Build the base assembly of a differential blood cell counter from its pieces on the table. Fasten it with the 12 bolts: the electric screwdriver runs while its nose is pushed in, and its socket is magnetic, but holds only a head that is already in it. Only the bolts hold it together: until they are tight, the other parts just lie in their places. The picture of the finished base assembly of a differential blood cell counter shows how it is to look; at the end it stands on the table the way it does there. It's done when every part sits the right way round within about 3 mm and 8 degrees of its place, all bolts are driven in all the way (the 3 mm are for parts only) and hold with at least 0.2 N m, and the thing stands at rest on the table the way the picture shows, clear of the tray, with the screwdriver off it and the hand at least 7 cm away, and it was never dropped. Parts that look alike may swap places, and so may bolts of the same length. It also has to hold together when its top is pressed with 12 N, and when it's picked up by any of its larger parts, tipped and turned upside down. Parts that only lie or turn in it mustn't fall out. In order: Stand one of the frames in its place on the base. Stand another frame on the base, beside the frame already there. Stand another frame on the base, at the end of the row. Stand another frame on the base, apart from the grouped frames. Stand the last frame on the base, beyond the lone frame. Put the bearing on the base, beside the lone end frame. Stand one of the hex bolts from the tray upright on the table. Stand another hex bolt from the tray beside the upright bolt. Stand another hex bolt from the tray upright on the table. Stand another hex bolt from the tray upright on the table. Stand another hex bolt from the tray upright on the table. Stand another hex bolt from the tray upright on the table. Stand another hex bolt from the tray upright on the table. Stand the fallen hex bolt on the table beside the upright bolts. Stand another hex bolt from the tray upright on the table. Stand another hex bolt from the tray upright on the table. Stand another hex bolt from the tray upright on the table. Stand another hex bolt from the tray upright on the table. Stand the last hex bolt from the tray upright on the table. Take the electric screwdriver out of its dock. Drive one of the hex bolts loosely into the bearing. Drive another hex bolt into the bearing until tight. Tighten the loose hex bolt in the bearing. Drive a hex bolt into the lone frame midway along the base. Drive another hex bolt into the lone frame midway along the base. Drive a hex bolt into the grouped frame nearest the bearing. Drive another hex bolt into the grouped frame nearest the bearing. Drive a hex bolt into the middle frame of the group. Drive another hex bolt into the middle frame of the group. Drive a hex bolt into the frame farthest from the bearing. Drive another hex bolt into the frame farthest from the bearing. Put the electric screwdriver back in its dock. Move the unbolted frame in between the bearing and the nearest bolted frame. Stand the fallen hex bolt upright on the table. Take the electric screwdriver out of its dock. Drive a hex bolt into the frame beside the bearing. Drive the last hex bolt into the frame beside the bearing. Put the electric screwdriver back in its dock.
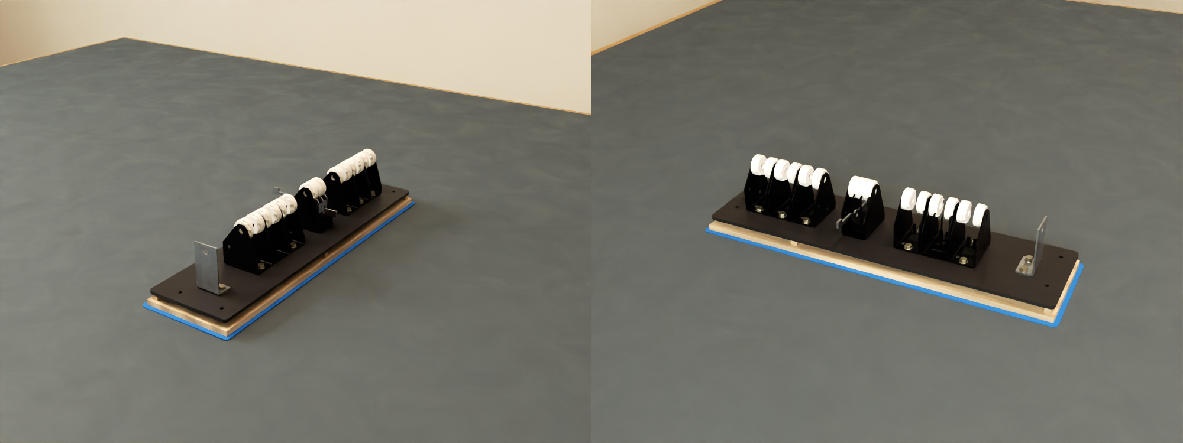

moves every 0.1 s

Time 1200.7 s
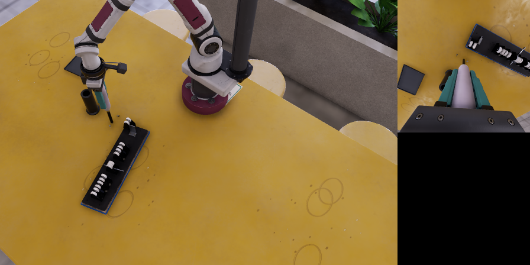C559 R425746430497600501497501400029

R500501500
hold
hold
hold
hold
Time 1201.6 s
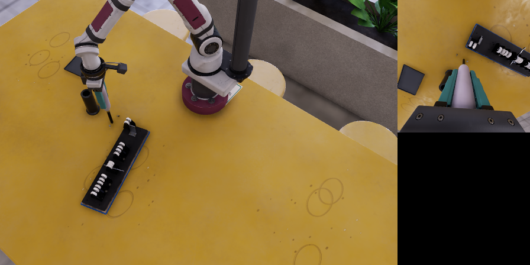C559 R425746430497600501497501400029

hold
hold
hold
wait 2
R500501500
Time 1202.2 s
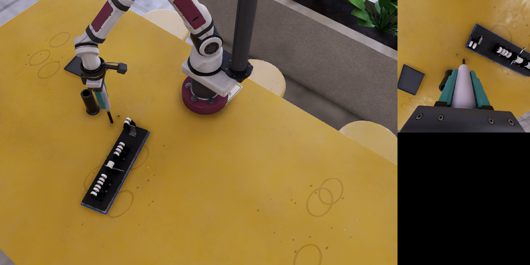C559 R425746430497600501497501400029

hold
hold
hold
hold
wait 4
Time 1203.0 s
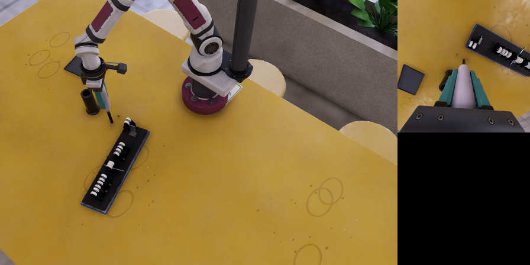C559 R425746430497600501497501400029

hold
R500500500
R500499500
R500497500
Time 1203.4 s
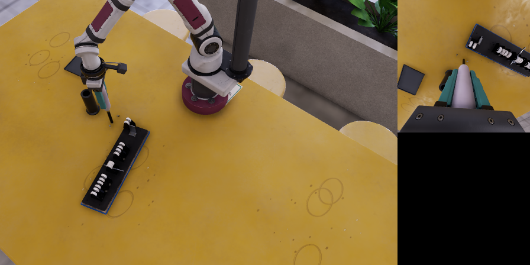C559 R425746430497600501497501400029

hold
hold
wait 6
R499498501500506500500
R496495502500517500500
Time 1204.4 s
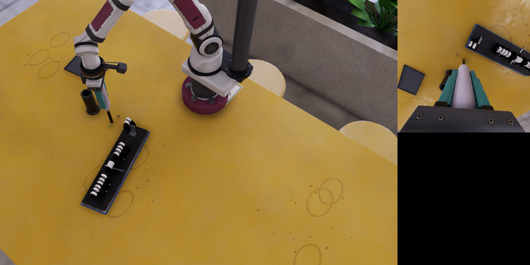C559 R425745430497600501494501400029

R493494503500524500500
R492494504500526500500
R494495503499521500500
hold
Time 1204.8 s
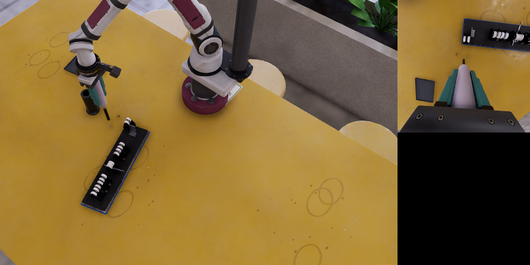C559 R422743431498600501462500407029

R499498500
hold
hold
hold
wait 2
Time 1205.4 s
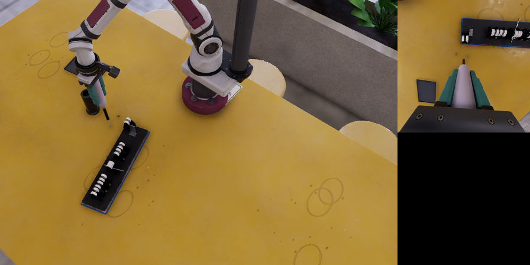C559 R422743431497600501460500408029

hold
hold
hold
hold
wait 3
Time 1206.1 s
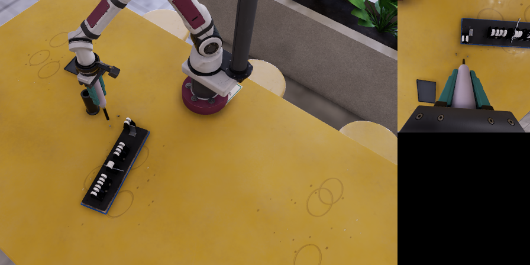C559 R422743431497600501460500408029

hold
hold
hold
hold
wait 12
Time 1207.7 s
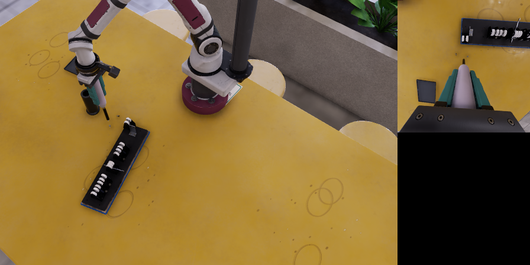C559 R422743431497600501460500408029

hold
hold
hold
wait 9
R502501500
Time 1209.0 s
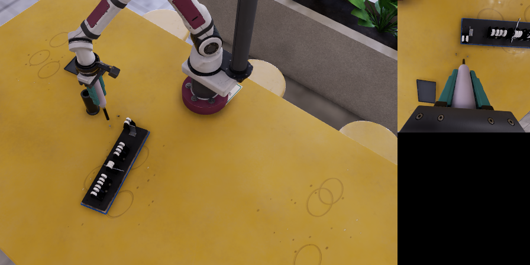C559 R422743431497600501460500408029

R507504498
R510506496
R508504497
hold
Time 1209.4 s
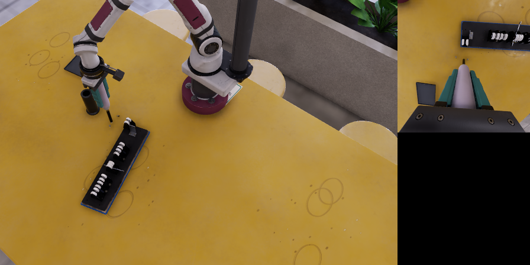C559 R425745430497600501460500408029

hold
hold
hold
hold
hold
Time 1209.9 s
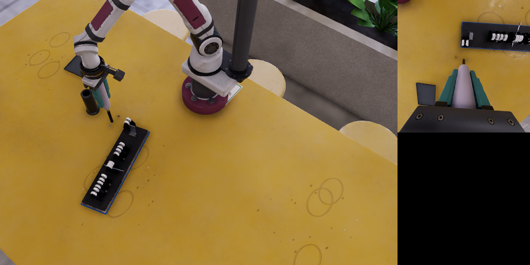C559 R425745430497600501460500408029

hold
hold
hold
hold
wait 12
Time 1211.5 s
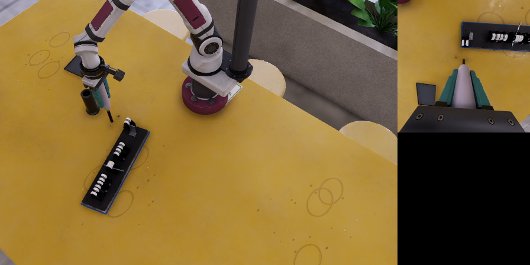C559 R425745430497600501460500408029

R500500500
R500501500
R500502500
hold
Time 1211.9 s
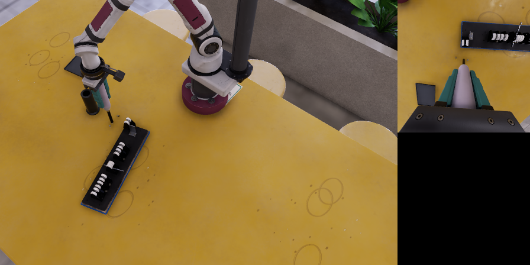C559 R425746430497600501460500408029

hold
hold
hold
hold
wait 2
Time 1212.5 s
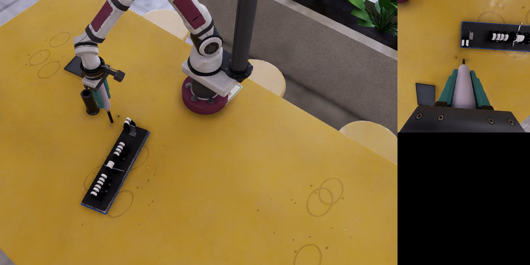C559 R425746430497600501460500408029

hold
hold
hold
hold
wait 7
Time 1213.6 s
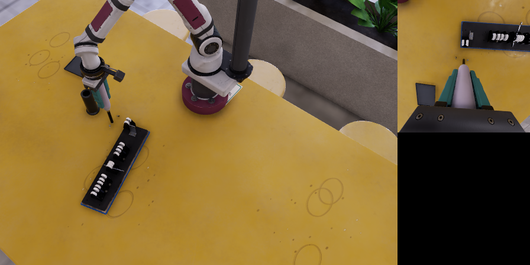C559 R425746430497600501460500408029

hold
hold
hold
hold
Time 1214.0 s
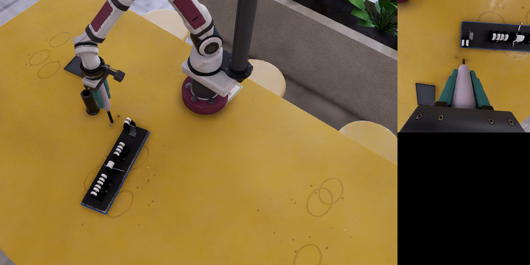C559 R425746430497600501460500408029

hold
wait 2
R500498500
R500495500
R500491499
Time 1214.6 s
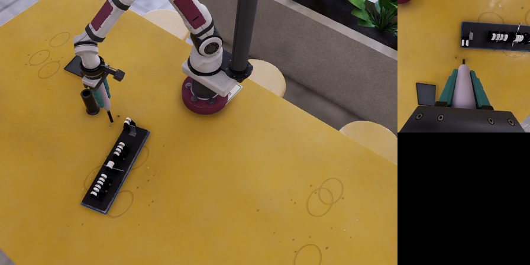C559 R425744430497600501460500408029

R497485495
R494479489
R489476477500499500500
R486475466
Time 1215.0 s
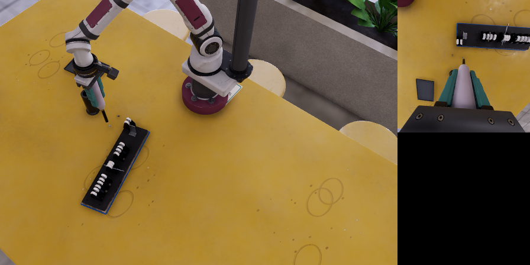C559 R422736424498600502461501408029

R486476457500499500500
R488476453500499500500
R489479450
R490484449499499500500
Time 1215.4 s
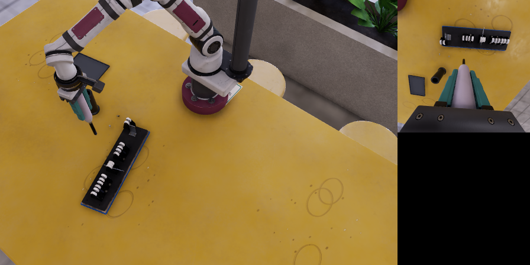C559 R417727405498600503462502408029

R494489448
R500492446499499500500
R505496445499499500500
R509499446
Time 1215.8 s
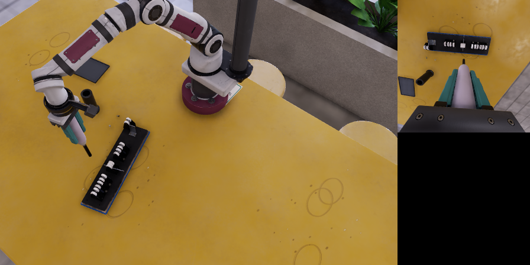C559 R417724383499600503463502407029

R512503446
R515507448498500500500
R516513455
R515518464498500499500
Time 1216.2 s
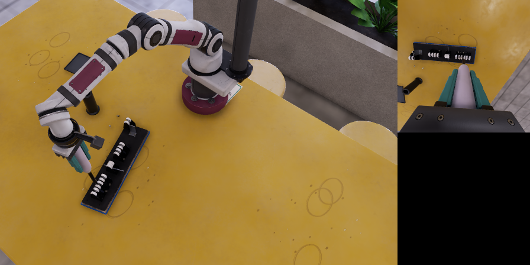C559 R423728363499600502463501407029

R510524477
R504527489
R501525497
R500521499
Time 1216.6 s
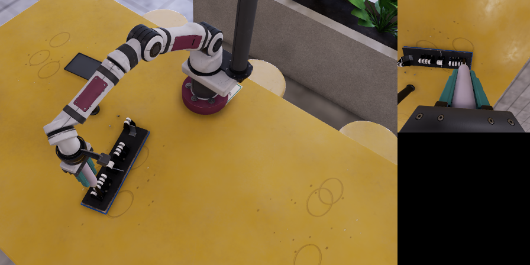C559 R425738359500600501463501407029

R499514500
R500508501
hold
R500500500
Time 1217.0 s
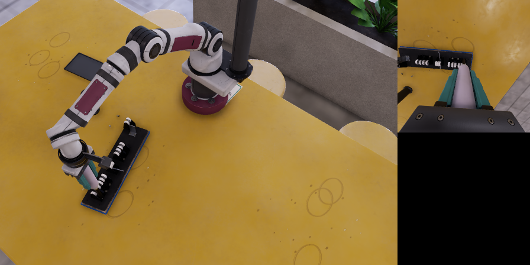C559 R425741359500600501463501407029

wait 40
R500499501
hold
R500499501
hold
hold
hold
hold
hold
hold
hold
hold
hold
hold
hold
hold
R500500500
R500502500
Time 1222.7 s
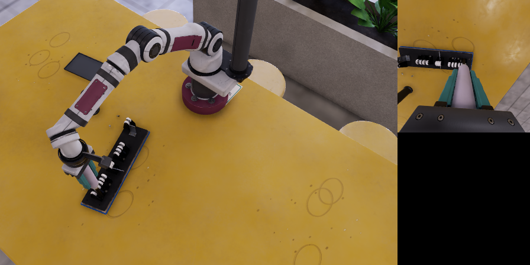C559 R425741359500600501463501407029

R500504500
R500503500
hold
hold
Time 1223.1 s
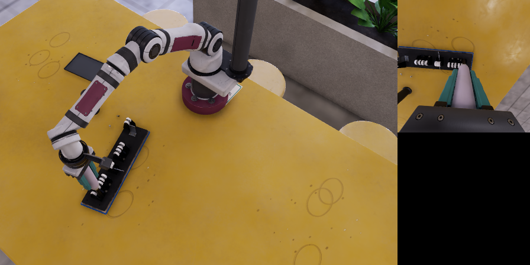C559 R425743359499600501463501407029

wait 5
R500500500
R500502500
R500504500
R500506500
hold
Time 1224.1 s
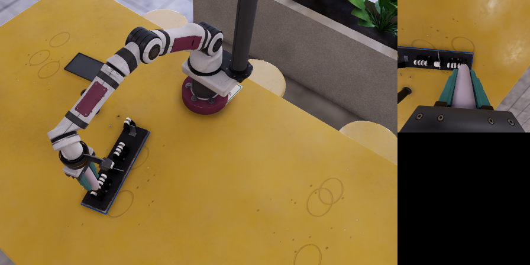C559 R425744359500600501463501407029

R500503500
hold
hold
hold
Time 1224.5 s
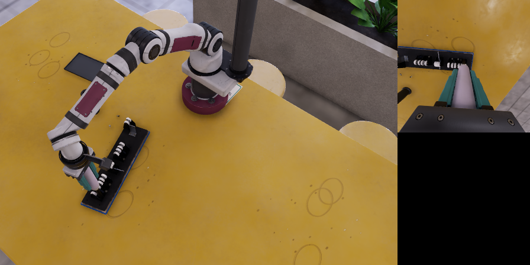C559 R425744359500600501463501407029

hold
R501504500
hold
R500503500
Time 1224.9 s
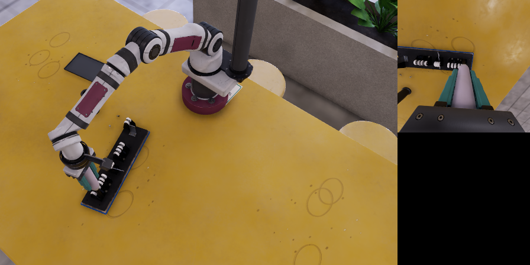C559 R425744359499600501463501407029

hold
R500503500
hold
hold
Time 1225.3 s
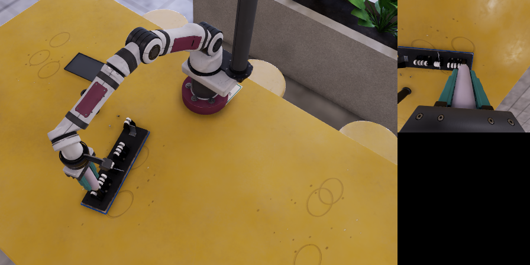C559 R425744359500600501463501407029

hold
hold
R500504500
hold
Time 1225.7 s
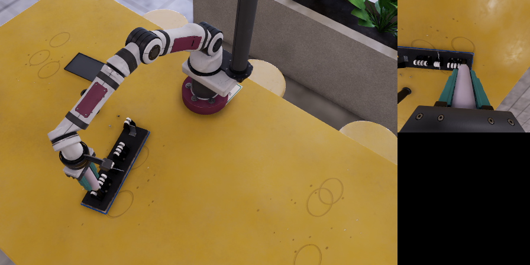C559 R425744359500600501463501407029

hold
hold
hold
hold
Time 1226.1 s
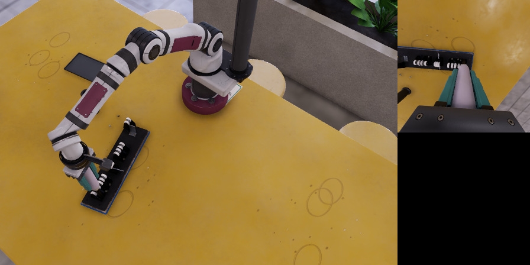C559 R425744359500600501463501407029

hold
R500504500
hold
R500503500
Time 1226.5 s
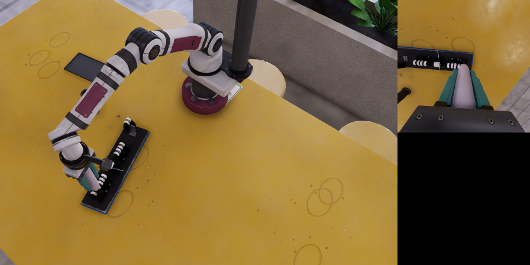C559 R425744359500600501463501407029

hold
hold
hold
hold
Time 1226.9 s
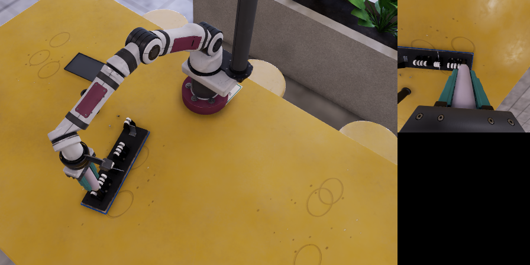C559 R425744359500600501463501407029

R500503500
R500504500
hold
hold
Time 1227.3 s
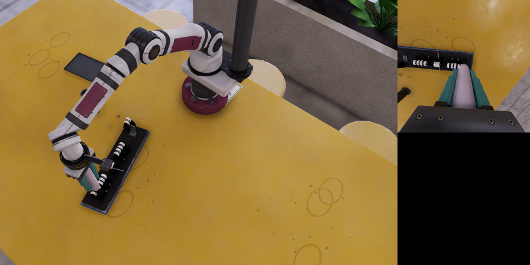C559 R425745359500600501464501407029

hold
hold
hold
hold
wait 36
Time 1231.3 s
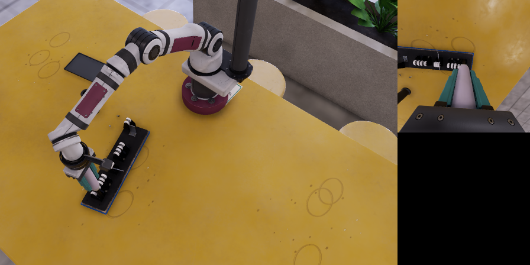C559 R425745359500600501463501407029

hold
hold
hold
hold
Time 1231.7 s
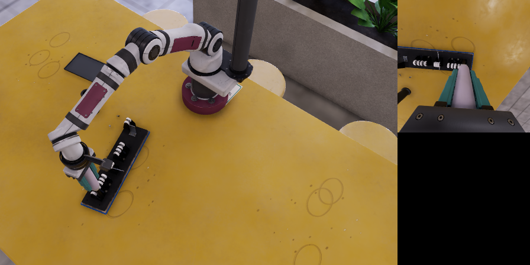C559 R425745359500600501463501407029

hold
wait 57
R500501500
R500498499
R500493499
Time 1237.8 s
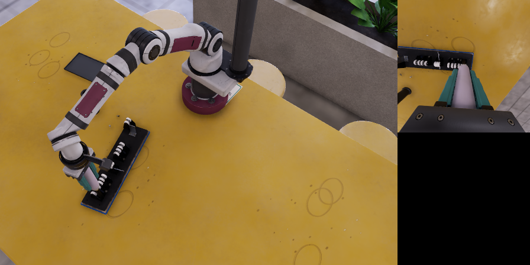C559 R425744359500600501463501407029

R500488499
R500477499
R499469501
R494467507500501500500
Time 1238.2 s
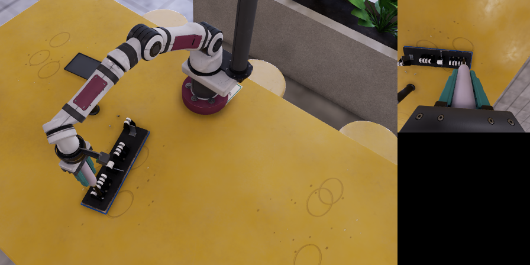C559 R425734359500600501463501407029

R487469517500503500500
R480475528500505500500
R475479537500506500500
R475483542500506500500
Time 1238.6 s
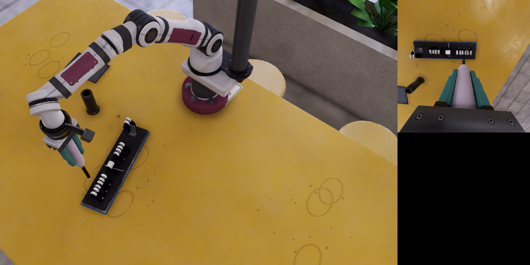C559 R416725371500600500456500410029

R477485545501506501500
R479486548501507501500
R480486550501507500500
R482488551501507500500
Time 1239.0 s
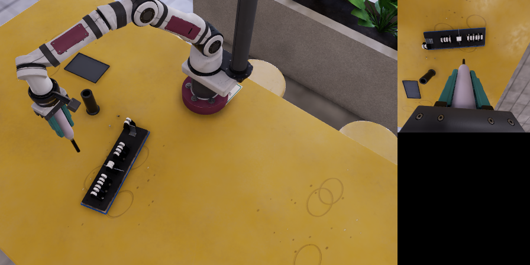C559 R408719390499600500448499414029

R485492552502507500500
R488494552502507501500
R491495552502507501500
R493495553501507500500
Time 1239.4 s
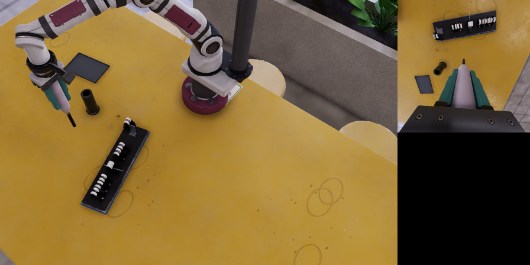C559 R403717411498600501440499420029

R495495556501508499500
R499496556501508500500
R503497555502508500500
R506501551502507500500
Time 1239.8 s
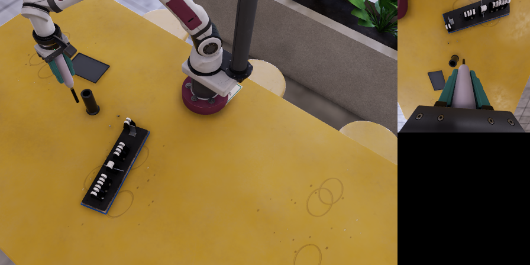C559 R403715434498600501432499427029

R507506546502506500500
R506516533501505500500
R504528518
R501538507
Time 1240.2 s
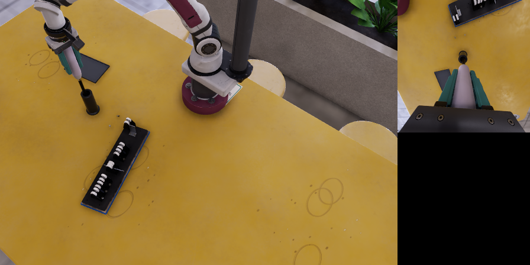C559 R405724445498600502428500431029

R501543502
R501541500
R501536499
R501527499
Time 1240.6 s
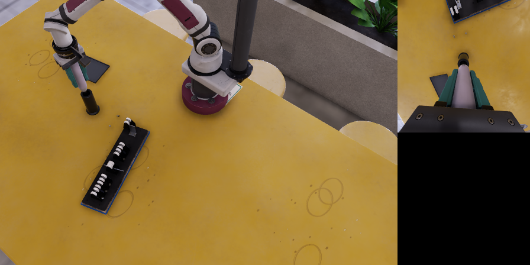C559 R405740445498600502428501431029

R502519500
R501513500
R501511499
R500508499
